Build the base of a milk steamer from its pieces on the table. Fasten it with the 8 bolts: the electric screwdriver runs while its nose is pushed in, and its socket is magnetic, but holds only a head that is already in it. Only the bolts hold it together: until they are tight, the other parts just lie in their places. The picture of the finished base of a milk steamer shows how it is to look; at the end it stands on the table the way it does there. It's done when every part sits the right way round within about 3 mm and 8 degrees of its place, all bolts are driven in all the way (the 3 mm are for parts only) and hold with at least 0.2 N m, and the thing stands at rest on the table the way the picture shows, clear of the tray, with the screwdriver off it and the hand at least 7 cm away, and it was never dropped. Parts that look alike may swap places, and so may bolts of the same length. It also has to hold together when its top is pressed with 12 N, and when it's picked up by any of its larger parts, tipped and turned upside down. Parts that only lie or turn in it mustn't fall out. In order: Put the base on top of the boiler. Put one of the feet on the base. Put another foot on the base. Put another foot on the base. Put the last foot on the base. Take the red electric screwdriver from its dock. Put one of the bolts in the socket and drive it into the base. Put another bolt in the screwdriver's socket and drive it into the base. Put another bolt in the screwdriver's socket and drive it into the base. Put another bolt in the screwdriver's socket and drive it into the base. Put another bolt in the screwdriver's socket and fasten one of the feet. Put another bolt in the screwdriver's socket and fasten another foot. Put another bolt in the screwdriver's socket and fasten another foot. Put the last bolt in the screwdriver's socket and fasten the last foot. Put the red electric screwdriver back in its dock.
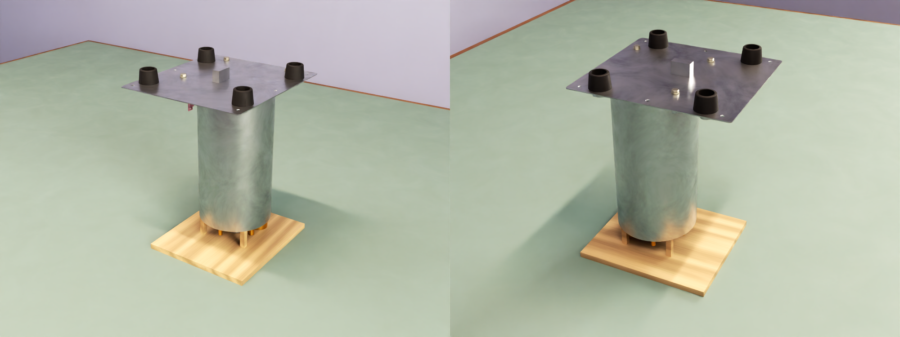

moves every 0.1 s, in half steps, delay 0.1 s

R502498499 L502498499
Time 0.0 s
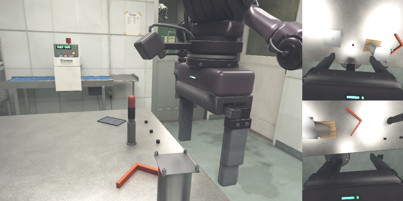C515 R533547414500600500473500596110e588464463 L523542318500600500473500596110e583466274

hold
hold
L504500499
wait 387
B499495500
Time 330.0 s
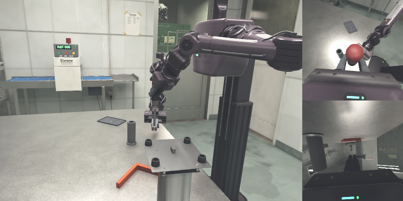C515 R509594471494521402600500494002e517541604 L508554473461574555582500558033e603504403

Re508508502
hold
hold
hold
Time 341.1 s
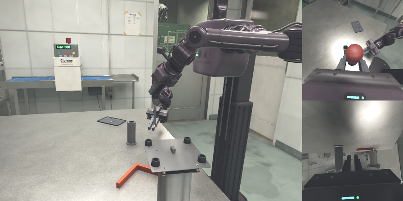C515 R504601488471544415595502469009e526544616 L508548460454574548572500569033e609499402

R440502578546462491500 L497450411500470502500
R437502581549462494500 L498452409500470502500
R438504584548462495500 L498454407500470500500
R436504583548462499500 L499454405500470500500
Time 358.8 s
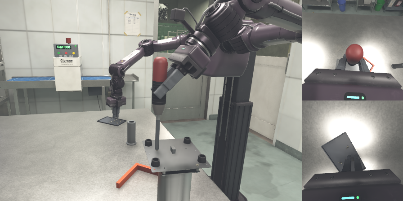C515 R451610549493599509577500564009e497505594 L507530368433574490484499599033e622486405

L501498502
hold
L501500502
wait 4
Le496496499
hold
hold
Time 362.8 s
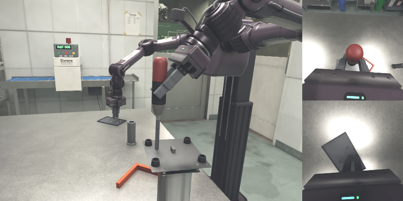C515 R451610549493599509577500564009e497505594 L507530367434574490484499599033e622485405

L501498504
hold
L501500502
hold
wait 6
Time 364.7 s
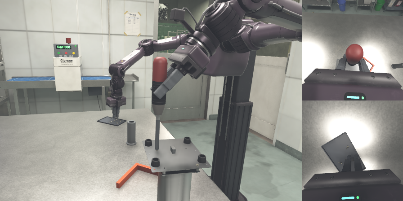C515 R451610549493599509577500564009e497505594 L507530367434574490484499599033e622485405

L501498504
hold
hold
L501498502
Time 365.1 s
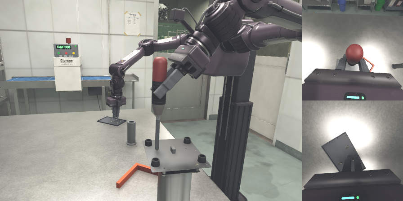C515 R451610549493599509577500564009e497504594 L507530368434574489484499599033e622485405

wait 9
L501500502
L501504502
L501506502
L501508502
hold
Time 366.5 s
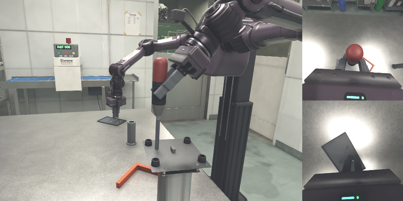C515 R451610549492599509577500564009e497505594 L507530368433574489484499599033e622485405

hold
L501506502
hold
hold
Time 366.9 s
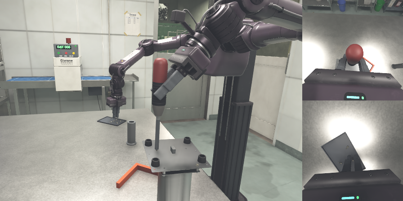C515 R451610549493599509577500564009e497505594 L507530368433574490484499599033e622485405

hold
L501506502
hold
hold
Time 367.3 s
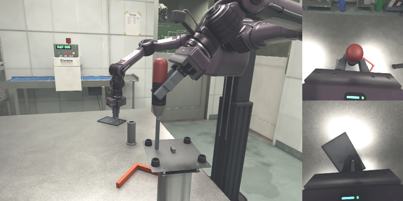C515 R452610549492599509577500564009e497505594 L507530368433573489484499599033e622485405

hold
hold
hold
L501506502
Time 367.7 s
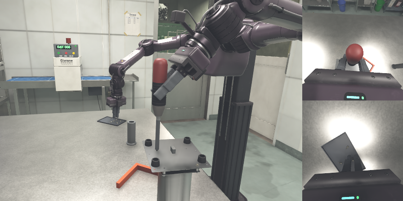C515 R451610550492599509577500564009e497505594 L507530368433573490484499599033e622485405

hold
hold
hold
L500508502
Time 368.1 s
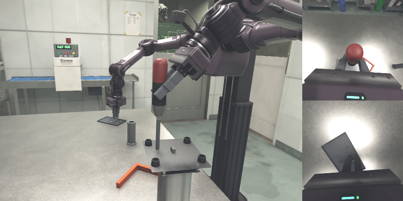C515 R451610550492599509577500564009e497505594 L507530368433573489484500599033e622485405

hold
L501508502
hold
hold
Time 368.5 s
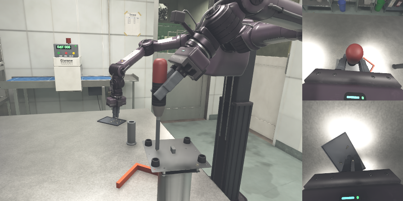C515 R451610549492599509577500564009e497505594 L507530368433573489484500599033e622485405

hold
hold
L501510502
hold
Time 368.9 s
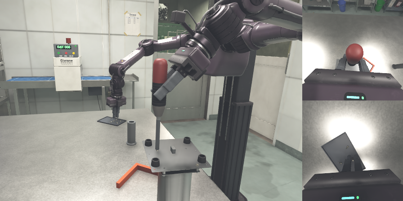C515 R451610549492599509577500564009e497505594 L507530368433573489484499599033e622485405

hold
hold
hold
hold
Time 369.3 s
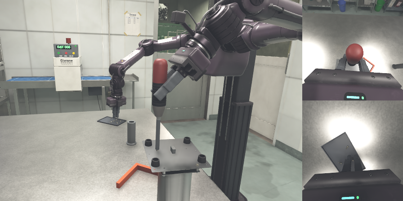C515 R451610550492599509577500564009e497505594 L507531368433573489484500599033e622485405

hold
hold
L501510502
hold
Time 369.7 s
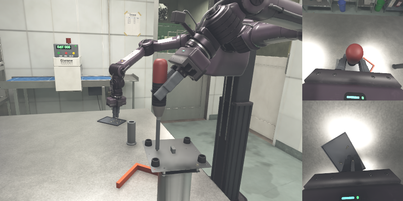C515 R451610550492599509577500564009e497505594 L507531368433573489484500599033e622485405

hold
hold
hold
hold
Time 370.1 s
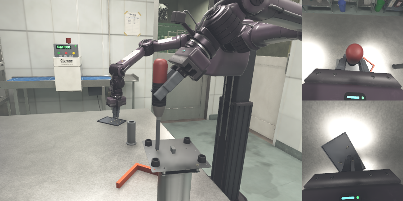C515 R451610550492599509577500564009e497505594 L507531368433573489484500599033e622485405

hold
hold
hold
Le496492499
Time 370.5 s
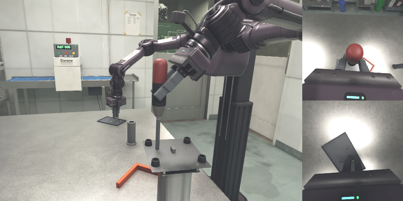C515 R451610550492599509577500564009e497505594 L507531368433573489484500599033e622485405

hold
hold
hold
hold
